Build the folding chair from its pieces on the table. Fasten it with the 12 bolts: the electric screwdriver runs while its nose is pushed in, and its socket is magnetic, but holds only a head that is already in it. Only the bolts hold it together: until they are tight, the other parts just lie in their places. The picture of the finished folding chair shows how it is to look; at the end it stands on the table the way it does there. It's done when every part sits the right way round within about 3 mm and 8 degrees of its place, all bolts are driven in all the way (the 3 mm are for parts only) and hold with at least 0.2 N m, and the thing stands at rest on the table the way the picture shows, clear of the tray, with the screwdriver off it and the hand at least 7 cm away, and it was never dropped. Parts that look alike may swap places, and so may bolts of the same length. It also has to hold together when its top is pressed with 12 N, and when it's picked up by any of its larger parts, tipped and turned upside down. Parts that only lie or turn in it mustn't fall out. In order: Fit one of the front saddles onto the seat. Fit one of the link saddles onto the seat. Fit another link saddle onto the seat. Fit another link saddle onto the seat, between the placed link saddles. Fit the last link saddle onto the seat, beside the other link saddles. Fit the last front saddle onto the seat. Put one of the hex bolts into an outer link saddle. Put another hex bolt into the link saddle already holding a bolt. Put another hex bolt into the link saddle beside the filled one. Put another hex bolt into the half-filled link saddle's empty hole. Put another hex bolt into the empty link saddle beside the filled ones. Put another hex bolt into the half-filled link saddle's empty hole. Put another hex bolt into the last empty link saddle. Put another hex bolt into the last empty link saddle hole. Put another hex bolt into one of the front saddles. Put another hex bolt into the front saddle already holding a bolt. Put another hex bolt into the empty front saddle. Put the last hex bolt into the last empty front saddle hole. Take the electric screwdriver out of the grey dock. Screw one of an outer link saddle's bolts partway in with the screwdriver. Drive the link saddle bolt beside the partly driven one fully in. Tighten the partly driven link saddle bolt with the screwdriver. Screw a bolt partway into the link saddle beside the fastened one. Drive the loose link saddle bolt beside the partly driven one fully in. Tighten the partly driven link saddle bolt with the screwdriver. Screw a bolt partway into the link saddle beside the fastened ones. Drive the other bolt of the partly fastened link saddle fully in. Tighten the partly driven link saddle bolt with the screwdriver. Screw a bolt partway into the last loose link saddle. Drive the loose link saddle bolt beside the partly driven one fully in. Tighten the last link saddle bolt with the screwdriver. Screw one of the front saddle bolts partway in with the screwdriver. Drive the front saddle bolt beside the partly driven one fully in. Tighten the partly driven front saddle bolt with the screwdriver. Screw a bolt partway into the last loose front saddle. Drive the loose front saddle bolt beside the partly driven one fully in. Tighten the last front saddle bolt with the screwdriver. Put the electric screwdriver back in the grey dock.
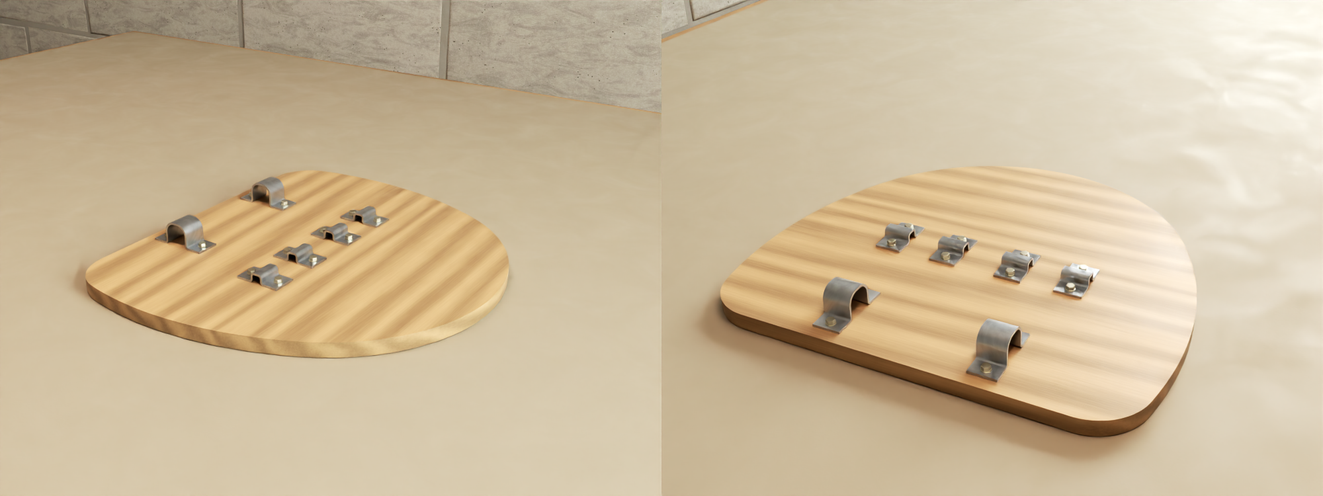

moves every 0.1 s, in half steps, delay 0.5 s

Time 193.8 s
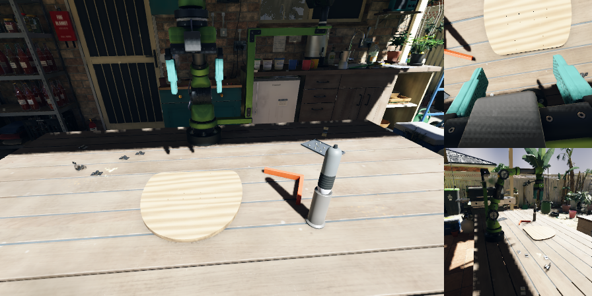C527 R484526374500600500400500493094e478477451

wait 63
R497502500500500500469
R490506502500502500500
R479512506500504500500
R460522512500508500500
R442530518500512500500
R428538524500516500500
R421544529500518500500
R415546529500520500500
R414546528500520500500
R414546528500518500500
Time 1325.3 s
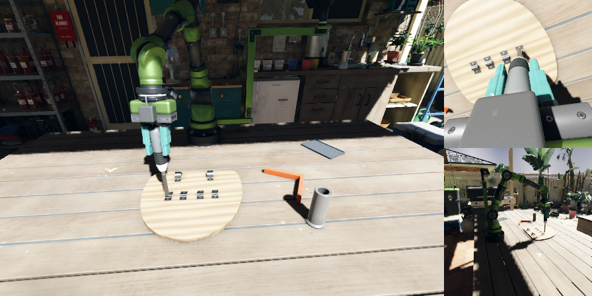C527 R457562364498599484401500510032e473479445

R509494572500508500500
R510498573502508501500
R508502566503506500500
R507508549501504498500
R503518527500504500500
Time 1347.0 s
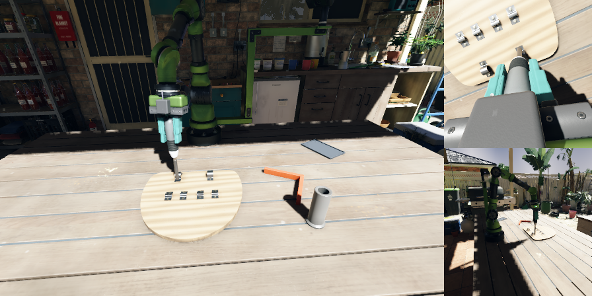C527 R461565386497599485402499518032e475473464

R501504498
R501506498
R500508500
hold
R500506503
hold
R500504500
hold
R500504497
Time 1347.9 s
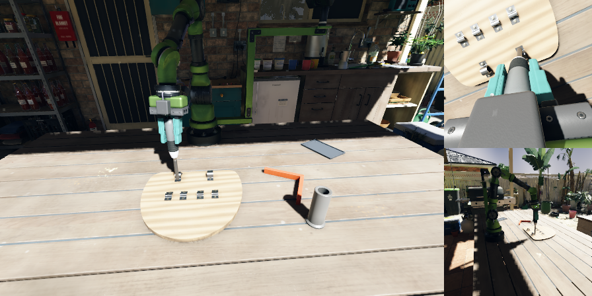C527 R461565386497599485402499518032e475474463

hold
R504504498
R504500501
R503498503
R502500501
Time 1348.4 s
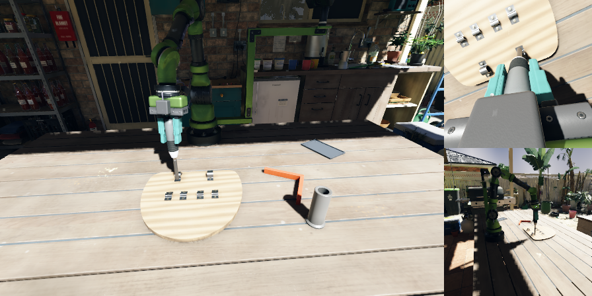C527 R460565386497599485402499518032e475474463

hold
hold
hold
hold
hold
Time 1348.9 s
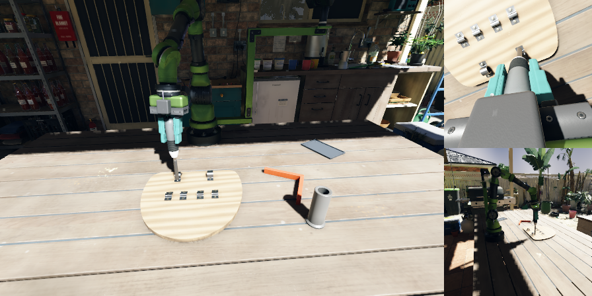C527 R461565386496599484402499518032e475473464

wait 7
R500502500
R498506499
R498508499
R500510500
hold
hold
R500506500
hold
hold
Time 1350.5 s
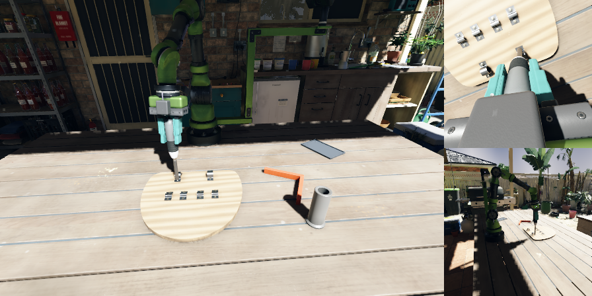C527 R461565386496599485402499518032e475474463

hold
hold
hold
R500502500
R500498500
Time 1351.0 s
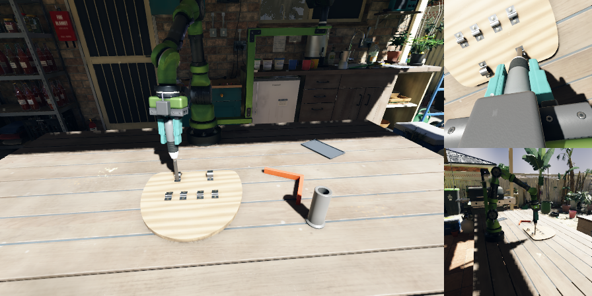C527 R461566386496599485402499518032e475474463

hold
hold
hold
hold
hold
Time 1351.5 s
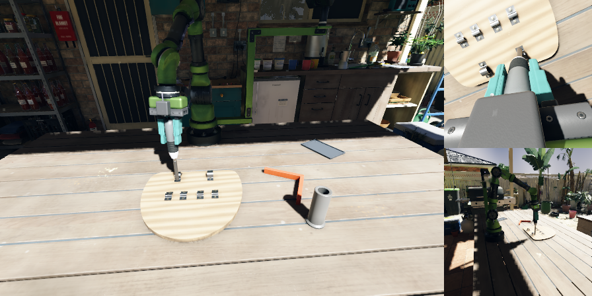C527 R461565386497599485402499518032e475474463

hold
R500500500500498500500
R501500498500496500500
R501498498500494500500
R500496500498492499500
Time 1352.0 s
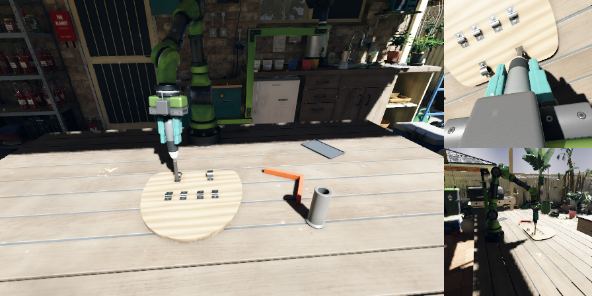C527 R461565386497599485402499518032e475474463

R500492500500494497500
R500488500500494497500
R500486500
R498488499
R498492499
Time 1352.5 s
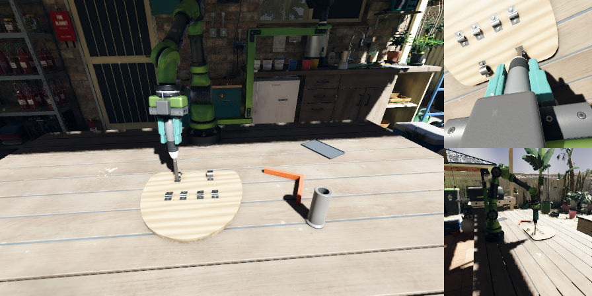C527 R461565386497599485401499514032e475474463

hold
R500498500499500502500
hold
hold
hold
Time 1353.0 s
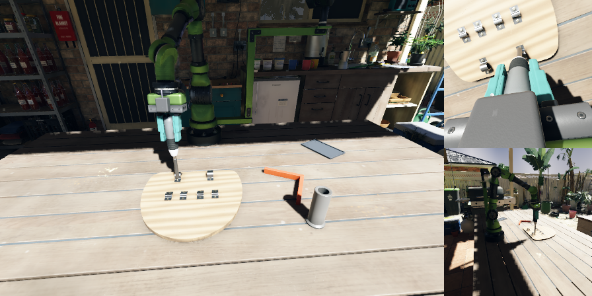C527 R461563386499599485401501511032e475473464

hold
R500496500
R500492500
R499486502
R499480502
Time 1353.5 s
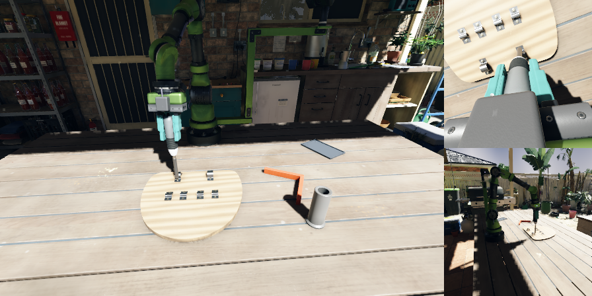C527 R461563386498599484401500511032e475473464

R499478513500502500500
R501484533500506500500
R503494545500510500500
R501504544500510500500
R499512531502506501500
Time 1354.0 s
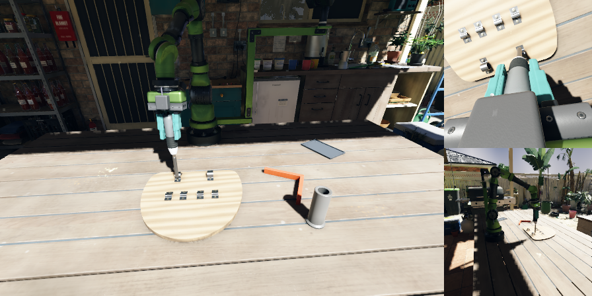C527 R460561386498599484401500511032e475473466

R498516514
R500518503
R502514501
R500508500
hold
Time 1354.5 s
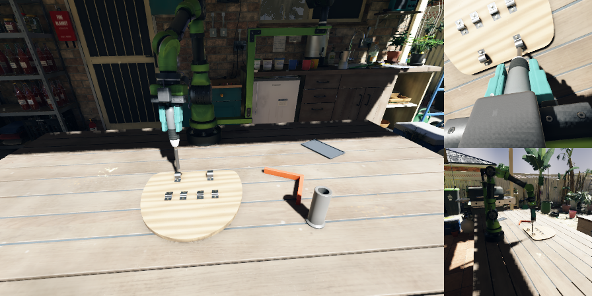C527 R461560395497599484402500518032e476473475

hold
hold
hold
hold
hold
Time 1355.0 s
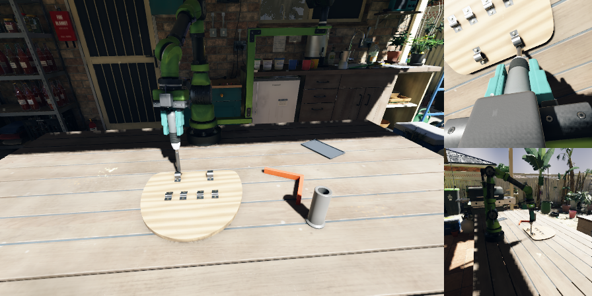C527 R461563396496599484402499518032e476473473

hold
hold
hold
hold
hold
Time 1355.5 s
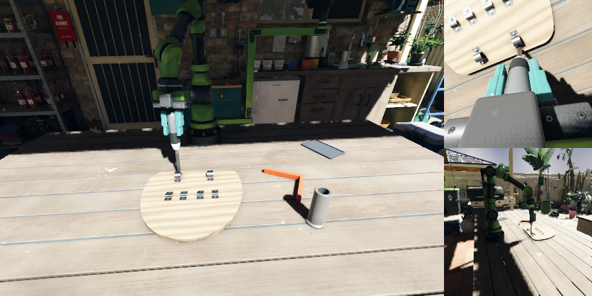C527 R460563396496599484402499518032e476473473

hold
hold
hold
hold
hold
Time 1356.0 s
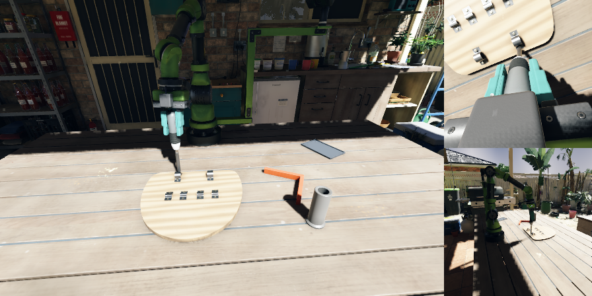C527 R460563396496599484402499518032e476473473

hold
hold
hold
hold
hold
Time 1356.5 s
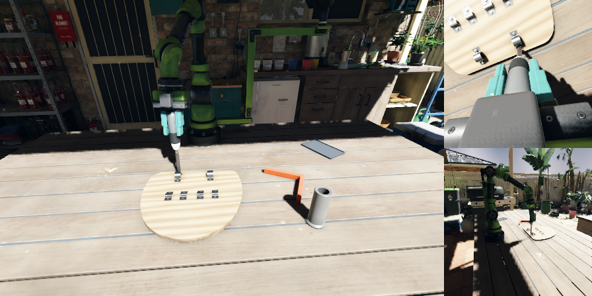C527 R460563396496599484402499518032e476473473

R498502499
R498506496500500497500
R498506499
R498504499
R500504500
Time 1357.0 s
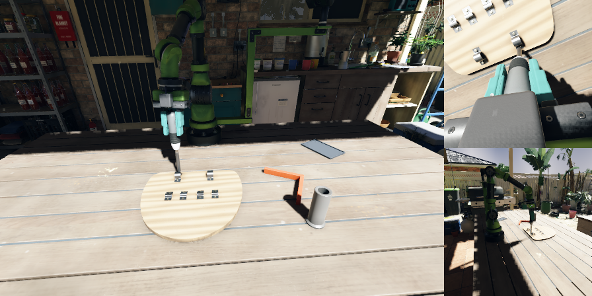C527 R460563396496599484402499518032e476473473

hold
hold
R502502501
hold
hold
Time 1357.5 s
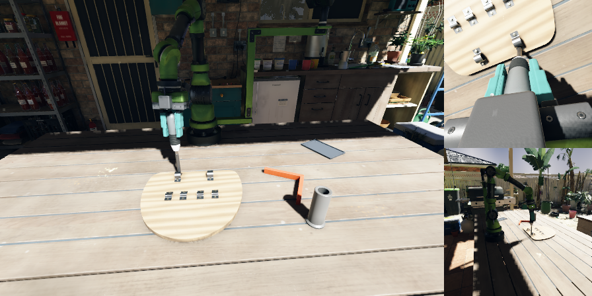C527 R460564395498599484402501518032e476473472

R500502500
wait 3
R499506502
R499508502
R499510502
R499510502
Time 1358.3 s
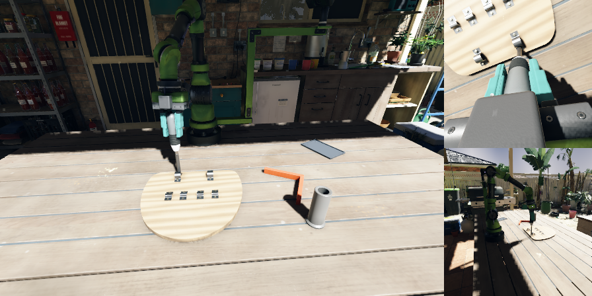C527 R460564395498599484402500518032e476473472

hold
R501506498
R501506498
R506506500
R504504501
R503504503
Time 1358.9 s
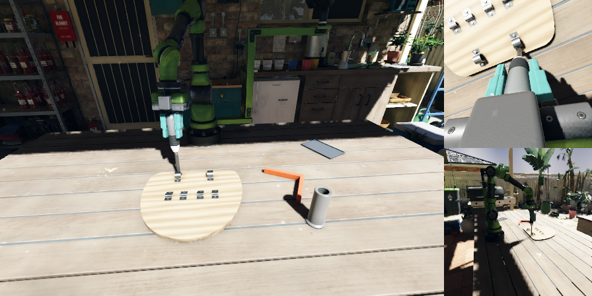C527 R460565396497599485402500518032e475473472

R500504503
R499504502
R500502500
R500498500
hold
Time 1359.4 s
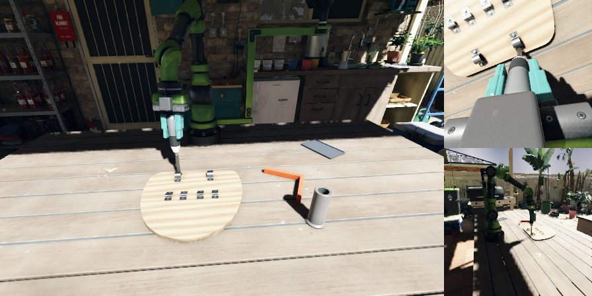C527 R460565395497599484402500518032e476473472

hold
hold
hold
hold
hold
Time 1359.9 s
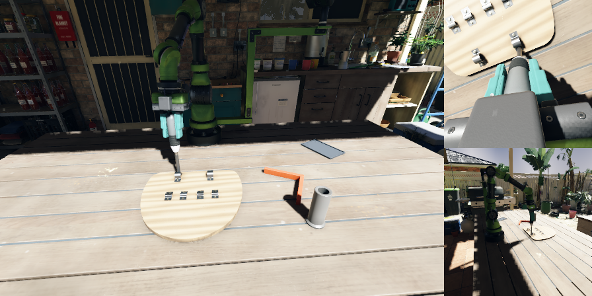C527 R460565396497599484402500518032e476473472

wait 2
R501504498
R501506498
R500506500
R500506500
hold
R500506500
hold
R502506501
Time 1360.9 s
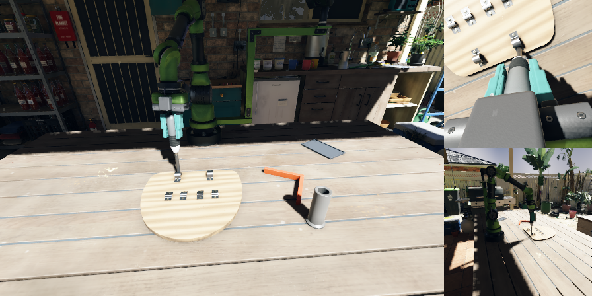C527 R460565395497599484402500518032e475473472

R502508501
hold
R500506500
hold
R500506500
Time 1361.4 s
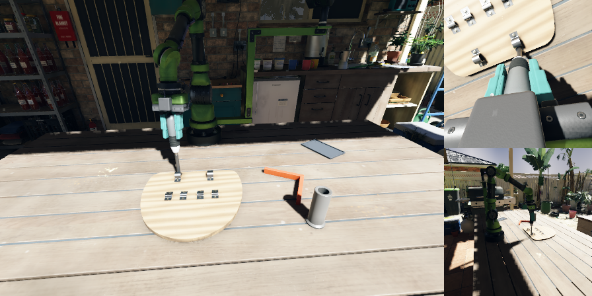C527 R460566395497599484402500518032e475473472

hold
hold
R500508500
hold
hold
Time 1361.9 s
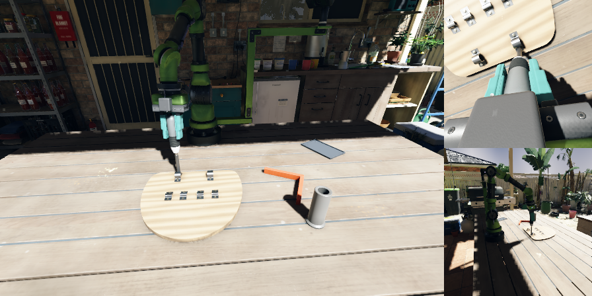C527 R460566395497599484402500518032e475473472

hold
hold
hold
hold
R502506501
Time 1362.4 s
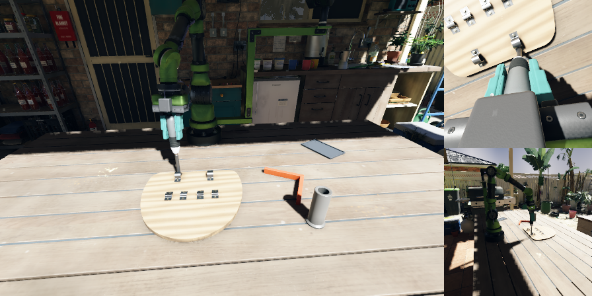C527 R460566395498599484402500518032e475473471

R502508501
hold
R500506500
hold
hold
